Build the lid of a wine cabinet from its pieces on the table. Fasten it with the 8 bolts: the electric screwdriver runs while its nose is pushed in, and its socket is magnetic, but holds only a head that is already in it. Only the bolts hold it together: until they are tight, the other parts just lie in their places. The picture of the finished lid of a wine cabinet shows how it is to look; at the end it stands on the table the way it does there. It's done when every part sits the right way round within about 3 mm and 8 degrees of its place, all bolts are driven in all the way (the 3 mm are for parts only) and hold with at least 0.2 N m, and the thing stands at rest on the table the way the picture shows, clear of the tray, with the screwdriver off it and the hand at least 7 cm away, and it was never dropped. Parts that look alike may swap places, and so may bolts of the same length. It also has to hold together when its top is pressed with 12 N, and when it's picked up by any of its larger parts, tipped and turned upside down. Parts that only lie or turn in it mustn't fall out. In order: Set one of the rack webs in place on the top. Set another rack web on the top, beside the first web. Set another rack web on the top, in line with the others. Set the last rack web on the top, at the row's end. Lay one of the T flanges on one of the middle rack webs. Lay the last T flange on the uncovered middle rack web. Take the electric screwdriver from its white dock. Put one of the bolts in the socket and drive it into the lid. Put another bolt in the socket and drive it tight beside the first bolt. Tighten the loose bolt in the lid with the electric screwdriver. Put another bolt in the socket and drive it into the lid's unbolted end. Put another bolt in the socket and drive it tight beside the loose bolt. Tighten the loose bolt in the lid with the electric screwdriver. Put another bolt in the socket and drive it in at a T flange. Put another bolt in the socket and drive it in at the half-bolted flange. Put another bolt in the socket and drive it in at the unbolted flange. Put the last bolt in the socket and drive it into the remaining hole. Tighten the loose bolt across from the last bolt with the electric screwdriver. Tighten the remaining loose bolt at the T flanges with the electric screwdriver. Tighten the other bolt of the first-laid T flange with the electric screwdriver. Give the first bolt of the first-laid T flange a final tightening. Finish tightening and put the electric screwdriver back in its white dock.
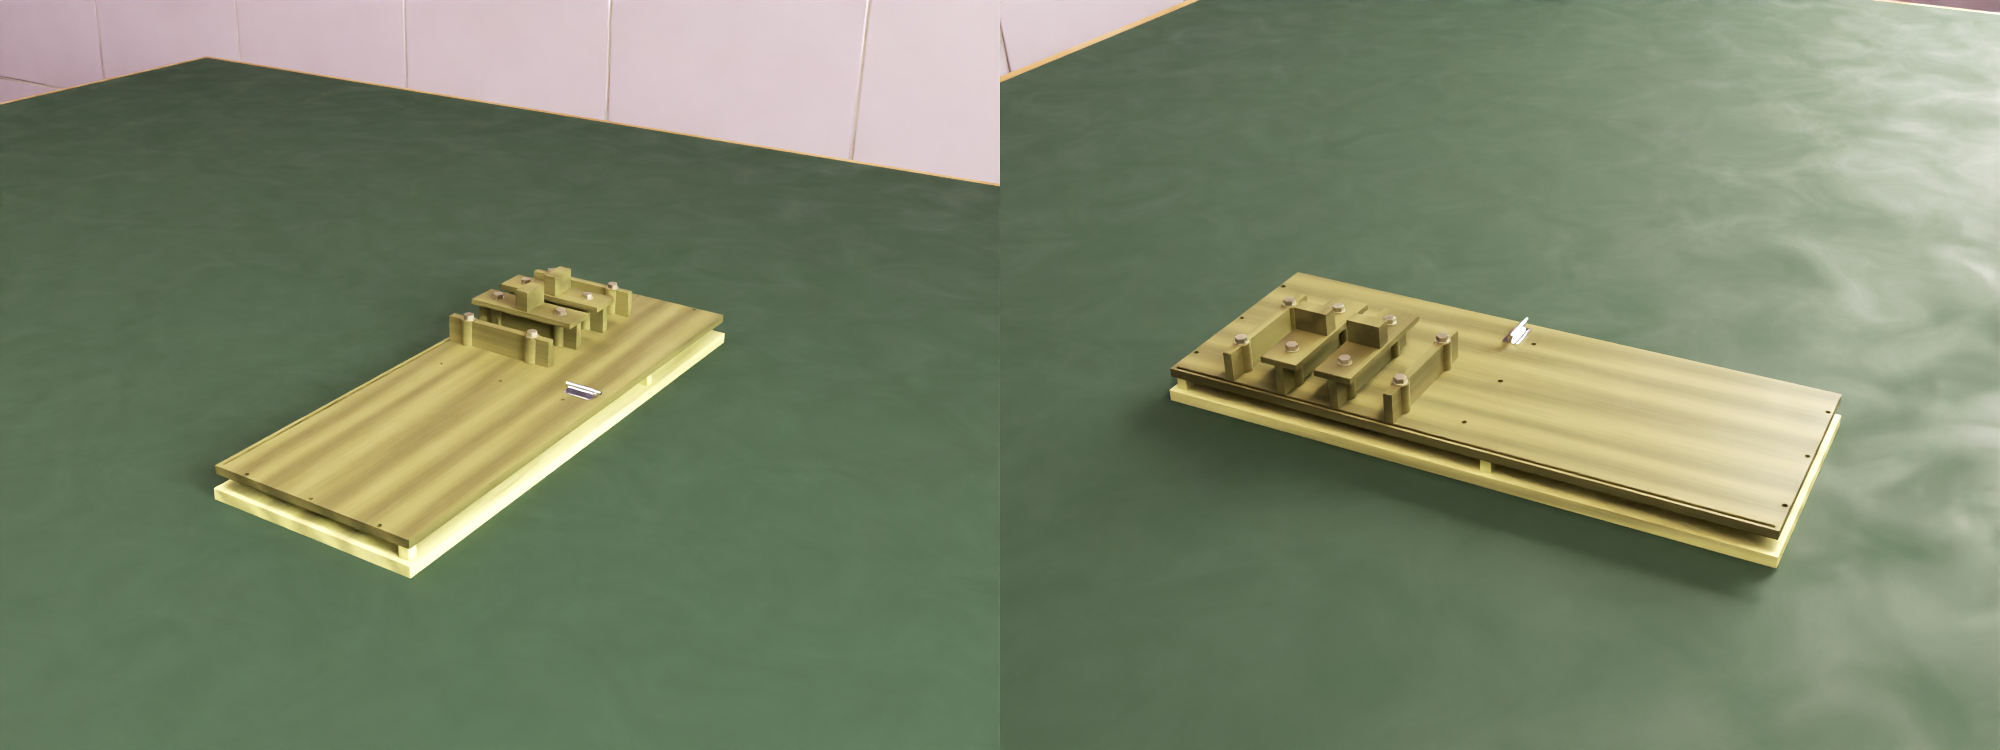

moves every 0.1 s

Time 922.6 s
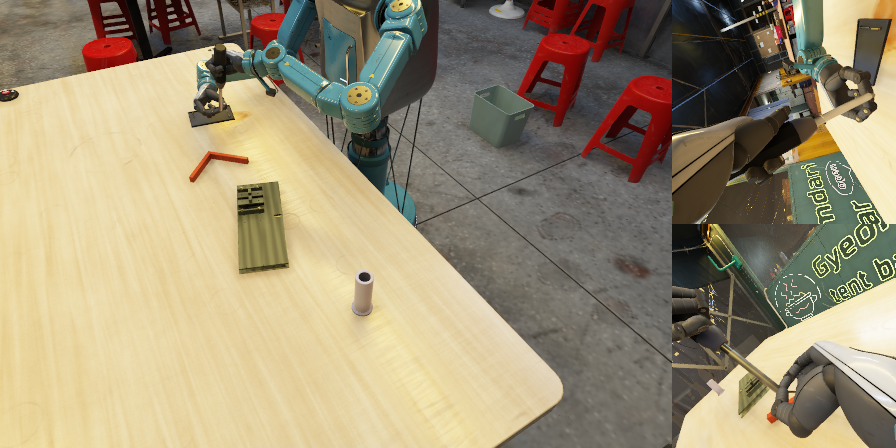C545 R413681554576519438436503423000t518539606i519551608m507545563e451677643 L409644539414536464547525415000t568405578i521469572m505471562e517638488

L493498502498493493500
R500500500 L498500499500489496500
L502501497502486497500
R500499499 L504501496503484497500
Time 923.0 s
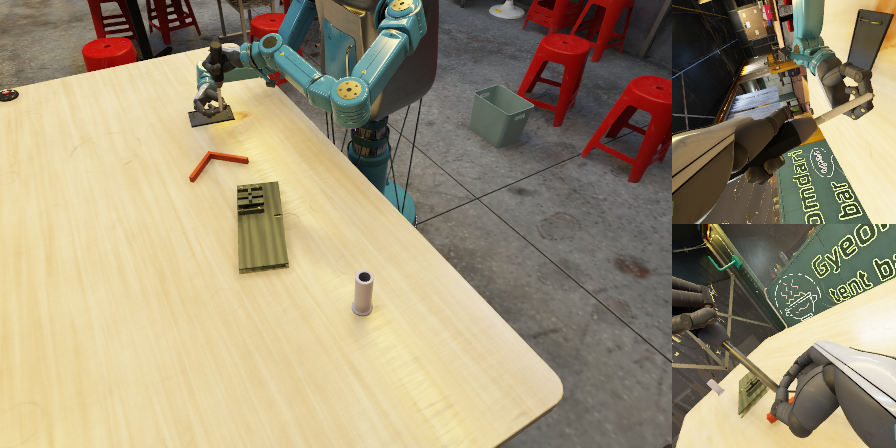C545 R413681554576519438436503423000t518539606i519551608m507545563e451677643 L409645538424543452561522424000t568405578i521469572m505471562e511636491

L504500496503483497500
L504501496502483497500e486505512
R501500500 L504501497502483497500
L505501497503483497500
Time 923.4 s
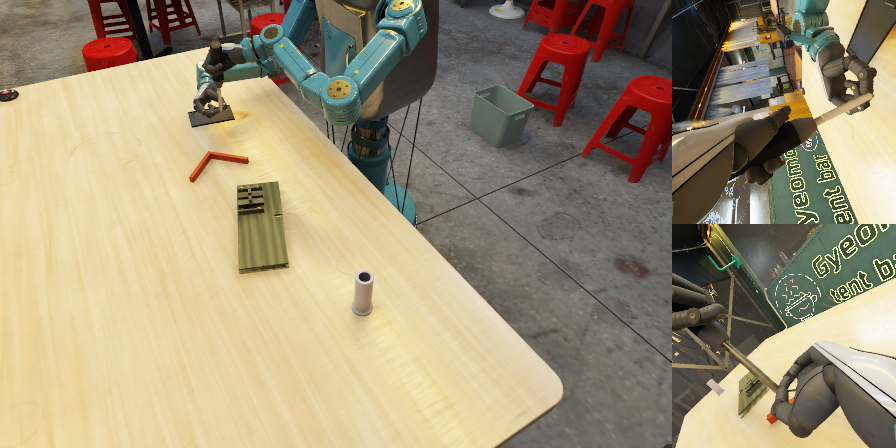C545 R413681554576519438436503423000t518539606i519551608m507545563e451677643 L412646536439549437578521441000t568405578i521469572m505471562e505638495

Ri501496498 L505502498503483497500
R500499500 L505502498503483497500
L505502498503483496500
L505501498503482496500
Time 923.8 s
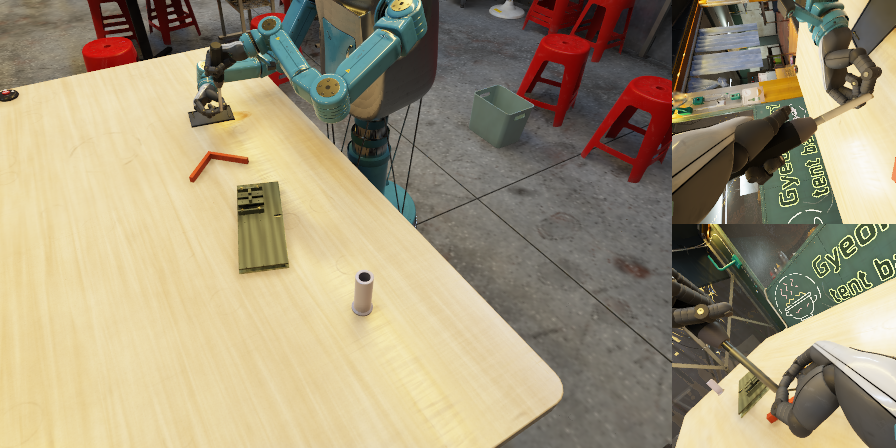C545 R413682554576519438436503423000t518539606i519551608m507545563e451677643 L414647534458555428590518461000t567405578i521469572m505471562e499640502

L505501499502482497500
R500499500 L505501499502483497500
L505501499503483497500e484497518
L505501499503483497500
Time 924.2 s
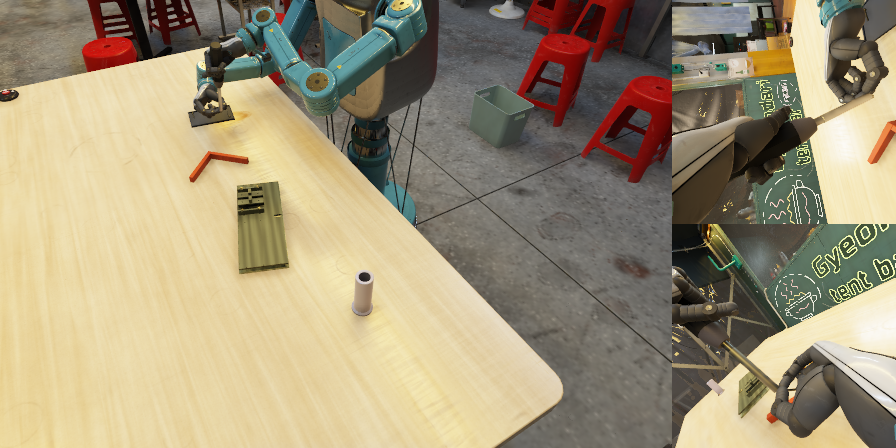C545 R413681554576519438436503423000t518540606i519552609m507545563e451677643 L417647534479559422598514485000t568405578i521469572m505471562e492640509

R500500500 L504500500502488497500
L502500500501494499500
hold
R501499500 L500500500
hold
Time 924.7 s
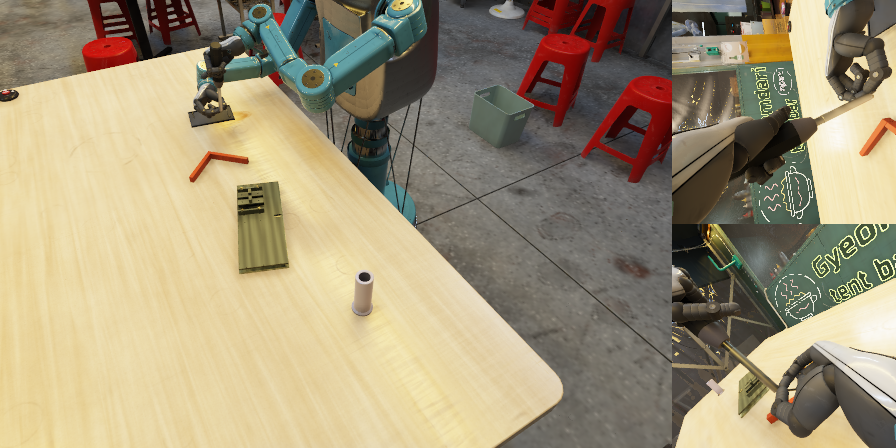C545 R413681554576519438436503423000t518540606i519552609m507545563e451677643 L419647534486561422599513493000t568405578i521469572m505471562e489639513

hold
R500500500
Rt501504498
L500498500
L501497500
L501495499
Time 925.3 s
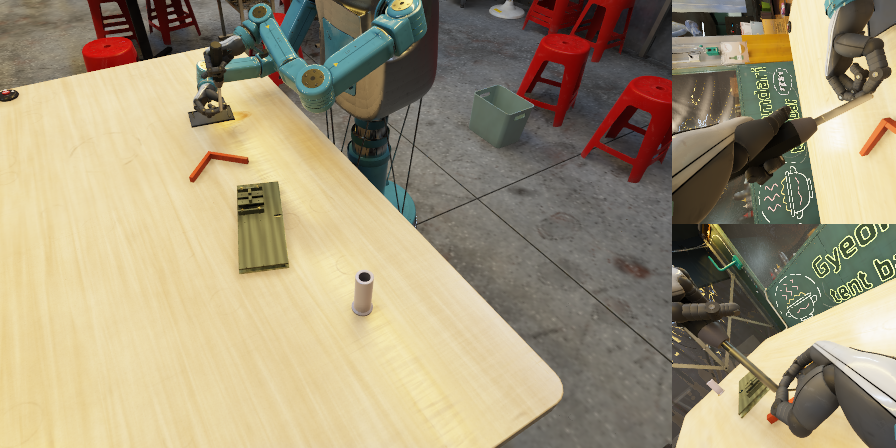C545 R413681554576519438436503423000t518539606i519551609m507545563e451677643 L419647534486560422599513492000t568405578i521469572m505471562e489639513

L501495499
L500495499
hold
L500498500
